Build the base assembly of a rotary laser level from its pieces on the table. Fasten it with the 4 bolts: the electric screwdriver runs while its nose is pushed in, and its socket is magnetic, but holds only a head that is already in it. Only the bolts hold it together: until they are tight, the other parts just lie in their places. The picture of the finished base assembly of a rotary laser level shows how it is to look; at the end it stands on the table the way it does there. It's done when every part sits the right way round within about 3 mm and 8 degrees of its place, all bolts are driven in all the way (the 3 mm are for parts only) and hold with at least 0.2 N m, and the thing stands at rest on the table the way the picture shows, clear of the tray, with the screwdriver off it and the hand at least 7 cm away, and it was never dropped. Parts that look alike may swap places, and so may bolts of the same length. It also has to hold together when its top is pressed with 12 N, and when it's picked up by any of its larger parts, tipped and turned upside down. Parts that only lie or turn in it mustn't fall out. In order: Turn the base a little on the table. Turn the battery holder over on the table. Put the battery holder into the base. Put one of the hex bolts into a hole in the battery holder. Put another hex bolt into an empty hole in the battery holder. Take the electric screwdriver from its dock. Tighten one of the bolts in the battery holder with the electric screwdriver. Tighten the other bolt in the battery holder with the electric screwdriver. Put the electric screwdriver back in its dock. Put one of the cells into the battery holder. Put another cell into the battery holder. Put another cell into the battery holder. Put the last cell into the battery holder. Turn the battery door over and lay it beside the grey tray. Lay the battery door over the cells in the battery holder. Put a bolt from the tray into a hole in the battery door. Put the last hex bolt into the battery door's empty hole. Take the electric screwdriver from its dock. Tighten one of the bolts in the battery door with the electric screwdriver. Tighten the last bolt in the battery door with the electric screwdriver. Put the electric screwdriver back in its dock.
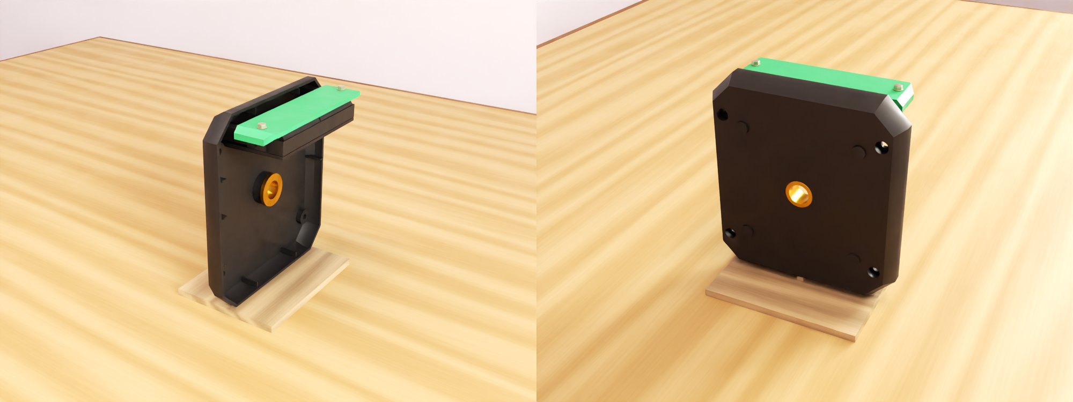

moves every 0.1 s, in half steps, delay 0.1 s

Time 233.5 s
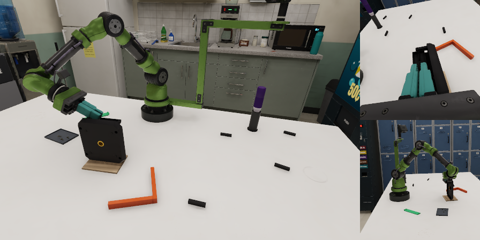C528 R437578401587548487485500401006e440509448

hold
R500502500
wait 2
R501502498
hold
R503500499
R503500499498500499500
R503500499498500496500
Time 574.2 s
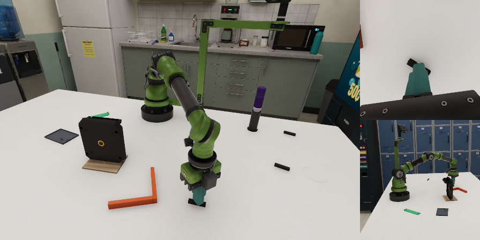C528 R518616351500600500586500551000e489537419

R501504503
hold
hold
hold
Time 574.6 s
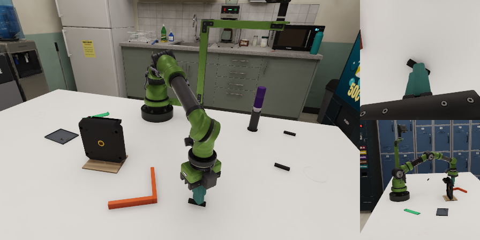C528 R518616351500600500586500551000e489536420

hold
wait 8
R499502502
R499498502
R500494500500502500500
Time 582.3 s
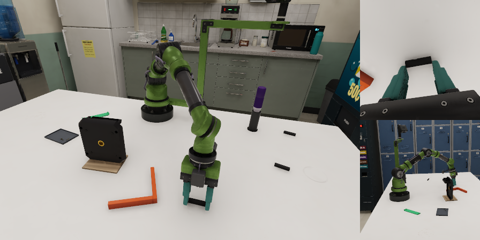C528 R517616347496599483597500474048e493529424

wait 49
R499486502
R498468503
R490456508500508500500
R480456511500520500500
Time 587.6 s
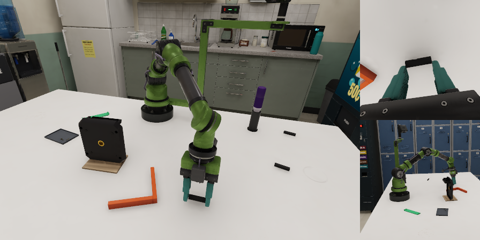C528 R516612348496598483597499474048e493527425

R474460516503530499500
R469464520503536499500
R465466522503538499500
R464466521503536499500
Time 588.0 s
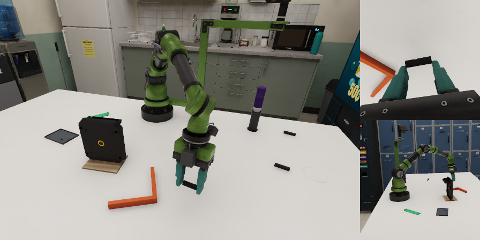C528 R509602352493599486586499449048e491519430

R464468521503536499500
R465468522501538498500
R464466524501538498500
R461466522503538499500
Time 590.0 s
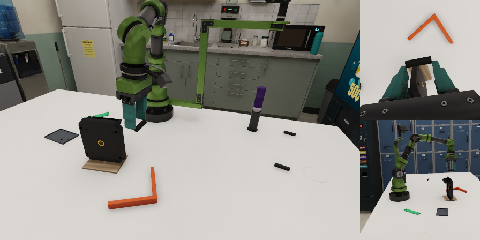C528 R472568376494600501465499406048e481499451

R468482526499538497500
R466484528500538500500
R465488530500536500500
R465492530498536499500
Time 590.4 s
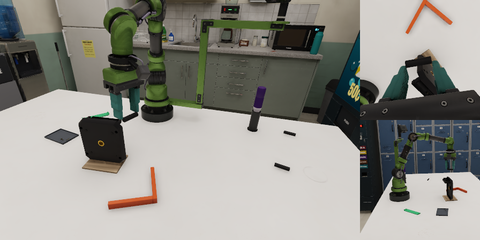C528 R465565382495600503440499420048e479496455

R468494529498538499500
R467496531498538499500
R466500532498538499500
R463504533498538499500
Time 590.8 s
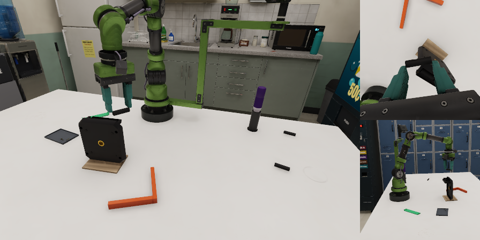C528 R457563388497600502420499440048e477493461

R463506533498536499500
R465508534498536499500
R464510536498538499500
R464512536498538499500
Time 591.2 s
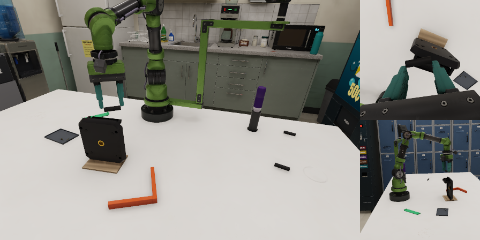C528 R448565397499600501405500469048e474491467

R464512536498538499500
R465512537497538501500
R465512537499536502500
R466512532499536502500
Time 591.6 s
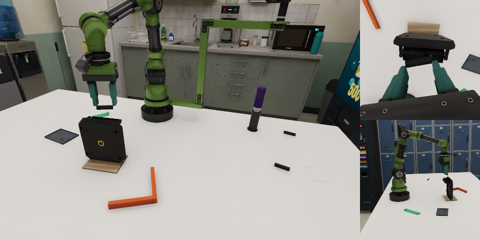C528 R441568405500600500400500497048e473490473

R468514526497532501500
R476518518498526499500
R483524508500516500500
R491530499
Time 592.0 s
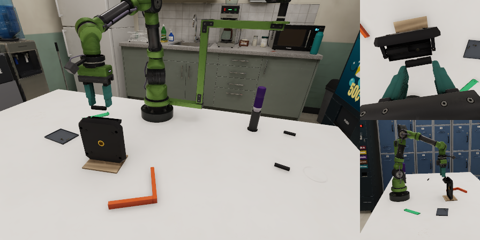C528 R435571409500600498401500515048e472489474

R498524496
R499512497
hold
hold
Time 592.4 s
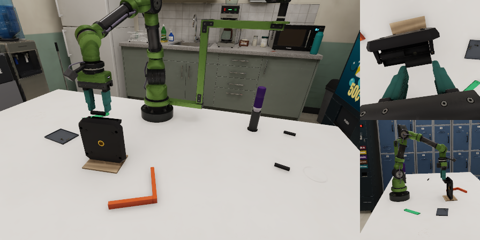C528 R434575408499600499401500516048e472490471

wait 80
R500502500
R499512497501502498500
R501518496
R502516497
R500512500
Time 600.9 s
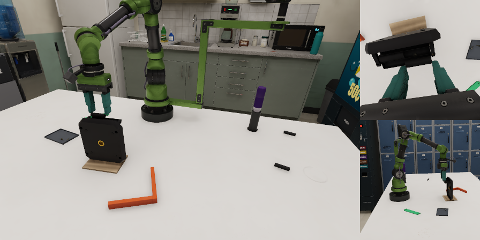C528 R435578408500600499401500517048e472490469

R500510500
R498508499
R500506500
R500504500
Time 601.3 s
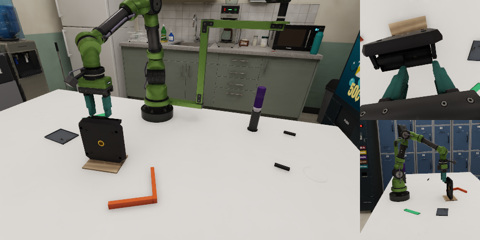C528 R435580407500600499401500517048e472491468

hold
hold
hold
hold
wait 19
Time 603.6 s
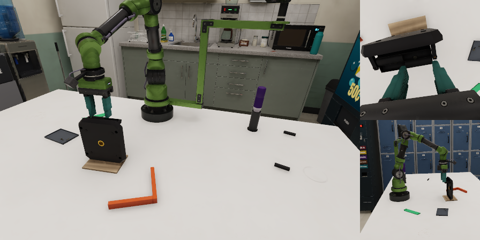C528 R435580407500600499401500517048e472491468

hold
hold
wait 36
R500500500502498501514
R500500500502498501506
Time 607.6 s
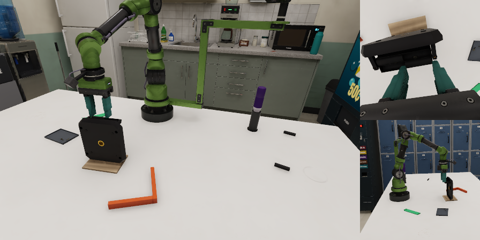C528 R435580407500600499401500517048e472491468

R500500500500500500500
hold
hold
hold
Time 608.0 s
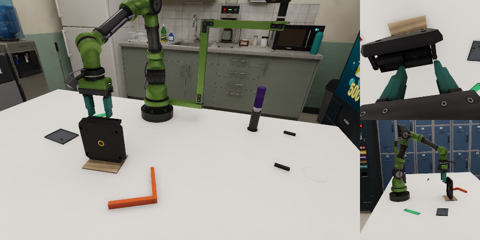C528 R435580407500600500401500517054e472491468

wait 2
R500496500
R500486500
R500480500
hold
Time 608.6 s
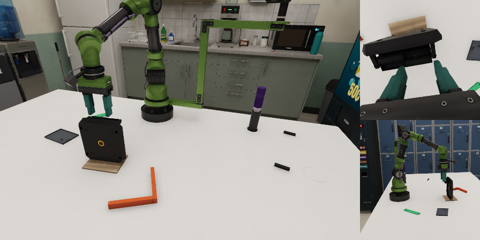C528 R435578407500600500401500517054e472491468

hold
R500500500
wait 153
R509490497500498500500
R522480493500496500500
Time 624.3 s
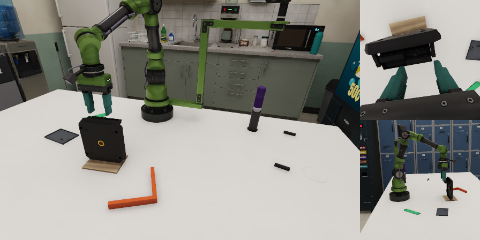C528 R435577407500600500401500516054e472490470

R550482483500490500500
R577494475500484500500
R596500473500480500500
R603500473500480500500
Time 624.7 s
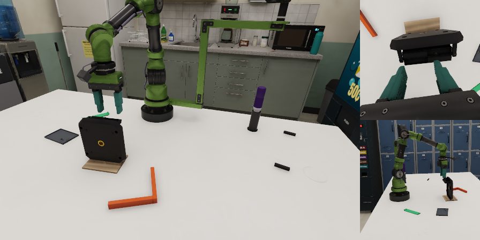C528 R447575403500600500400500507054e473490471

R607498474500478500500
R609498475500478500495
R607500478499480497500
R606502483499480497500
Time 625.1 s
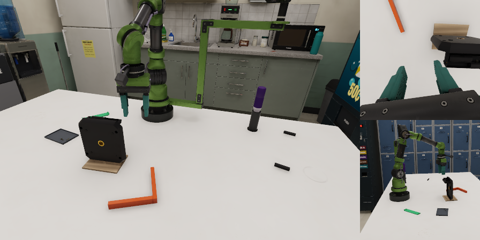C528 R474574397500600500401500489054e478490470

R607500485500478500500
R607498485500478500500
R606500483500480500500
R607502481498478499500e541514475
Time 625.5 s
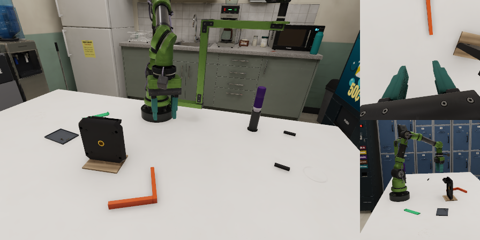C528 R494574394500600500403500476049e482491468

R608502479499478497500
R607502478501480498495
R606502480500480500500
R606502483498478499496
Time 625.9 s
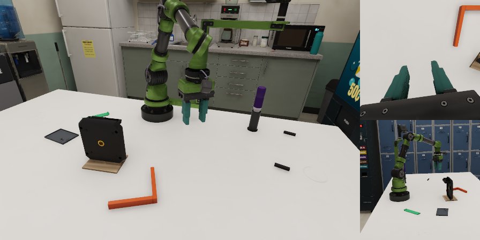C528 R521575390500600500409500459044e494497460

R604508486498478499500
R604516489498478499500
R595522492500480500500e535534466
R580524496500482500500
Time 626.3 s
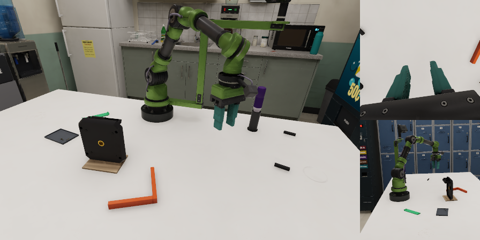C528 R541577387500600499416500446040e502502455

R567526497499484497500
R562528501499486497500
R559532502498486499500e521530476
R558534503500486500495
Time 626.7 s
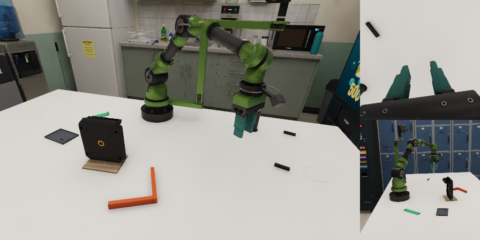C528 R555583387500600500423500436040e509509449

R554536503500486500500
R555538508498486499500
R554540510498486499500e521536483
R552542509500488500500
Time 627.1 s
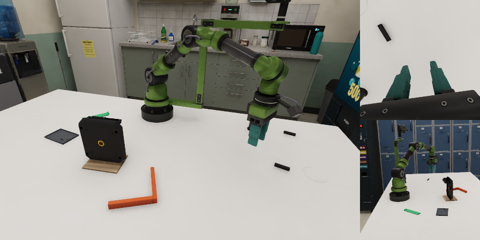C528 R567591389500600499430500428035e515517445

R550542505501488498500
R550544508501486498500e526546484
R552544509498486499500
R553544507498488499500e529558489
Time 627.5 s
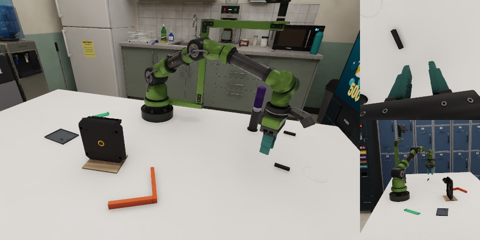C528 R578600390501600500438501422035e520527441

R555542508500486500503
R553542504500486500495
R545536504498488499500
R533530505498492499495e518560498
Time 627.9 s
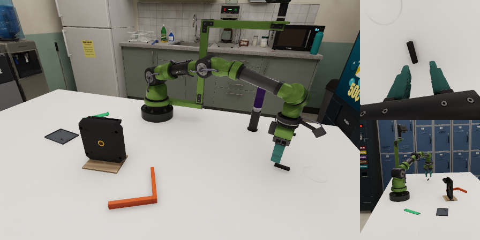C528 R591610392500600500447500415038e530545440

R519516503
R506506499
hold
R500500500500500500497
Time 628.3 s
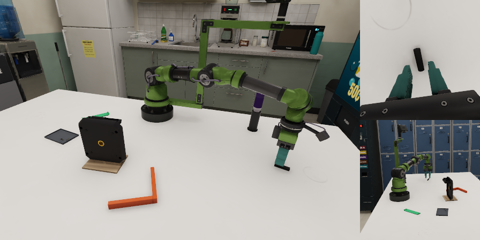C528 R593613392501600499448500415033e531550440

hold
hold
hold
hold
hold
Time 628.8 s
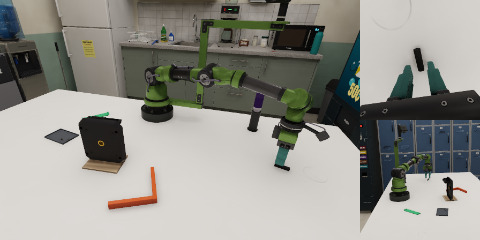C528 R593613392501600499448500415030e531550440

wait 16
R500502500
R498512499
R497522501
R497524501
R500520500501498498500
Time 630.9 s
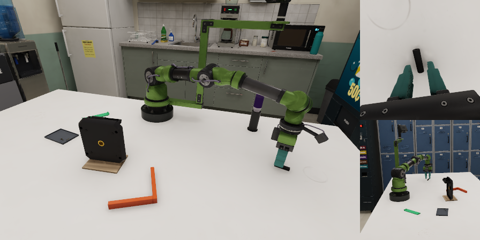C528 R593616392501600499448500415030e531551439

R500518500
R499514502500500500500
hold
hold
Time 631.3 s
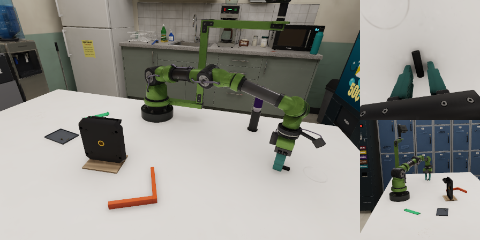C528 R593619393501600500448500414030e530551439

R502500501500500500494
hold
R500500500
hold
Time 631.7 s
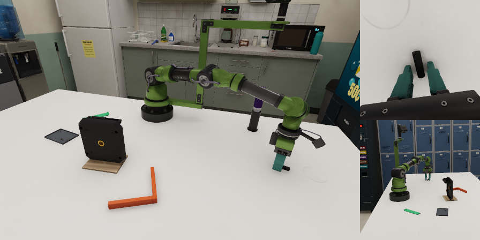C528 R593619393501600500448500414024e530551439

R500500500500500500494
hold
R500500500500500500494
hold
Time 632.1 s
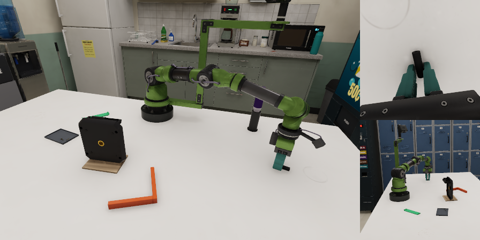C528 R593619393501600500448500414014e530551439

R500500500500500500495
hold
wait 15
R499488502
R497468501
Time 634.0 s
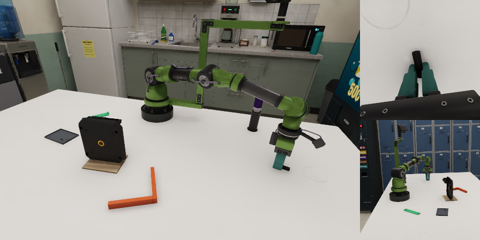C528 R593618393501600500448500414013e530550439

R492446504
R485430514
R483432518
R485448512
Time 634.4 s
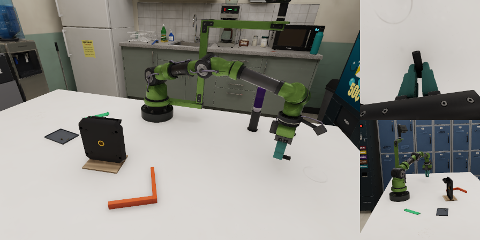C528 R590605395501600499448500414013e527538440

R489472505
R496488502
hold
hold
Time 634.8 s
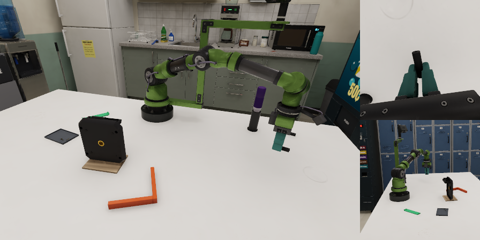C528 R589601396501600500448500414013e526535441

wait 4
R496500499
R488500499
R477498499499500502500
R465498498e481464507
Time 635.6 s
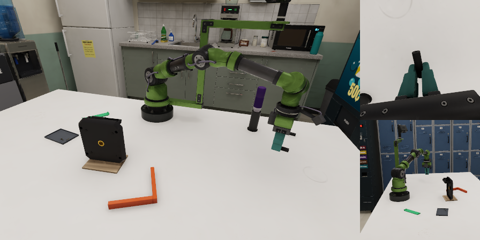C528 R588601396501600500448500414013e525533441

R453498497501502503500
R440498496501506503500e472450513
R428498495499508502500
R422498498500512500500e465444520
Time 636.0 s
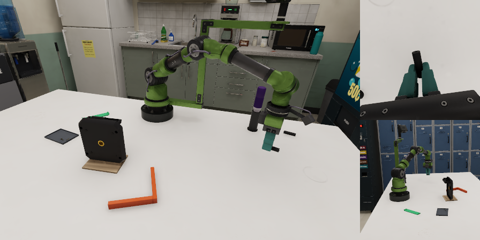C528 R578601395499600499447499415013e519524442

R418500500502514501500
R420500501502514501500e468456522
R428500502501516498500
R442498504501514498500e478470519
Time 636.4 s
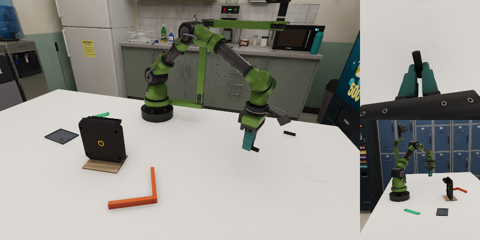C528 R559601395500600500437499422013e510511447

R457498502500510500500
R476500503500506500500
hold
hold
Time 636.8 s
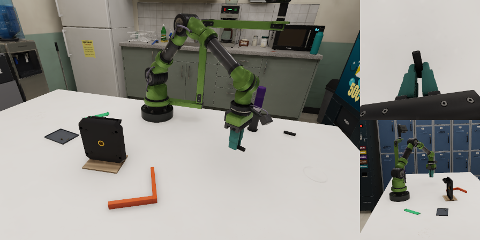C528 R551601395501600500432500426013e507508449

hold
R500500500
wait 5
R500502500
R500514500
R500530500
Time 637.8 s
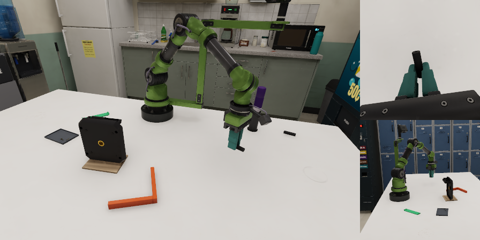C528 R551601395500600500432500426013e507508449

R500544500
R499552502
R499544502
R500532500
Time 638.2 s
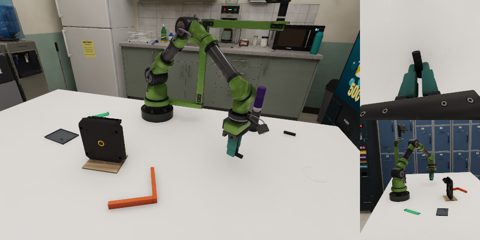C528 R551610395500600500432500426013e509511447

R500526500
R500524500
R500520500
R500518500
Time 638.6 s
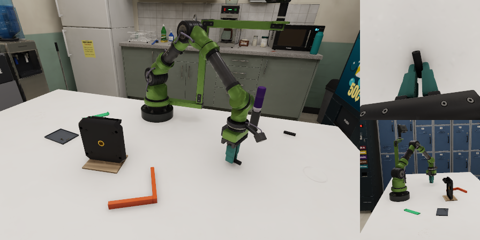C528 R551616395500600500432500426013e511514445

hold
R500504500
hold
hold
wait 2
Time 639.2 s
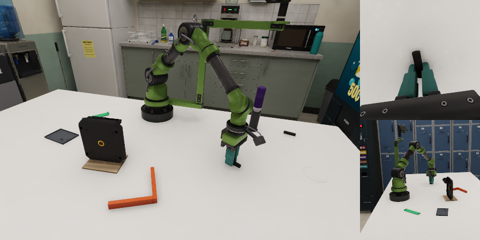C528 R551618395500600500432500426013e511515444

hold
R500500500500500500516
hold
hold
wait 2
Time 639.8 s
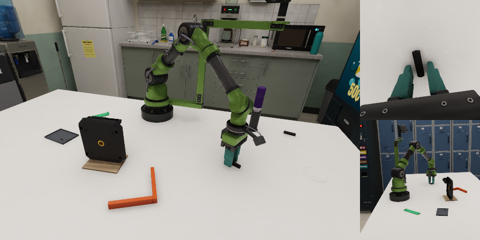C528 R551618395500600500432500426029e511515444

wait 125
R500496500
R504482498
R507464493
R523448480
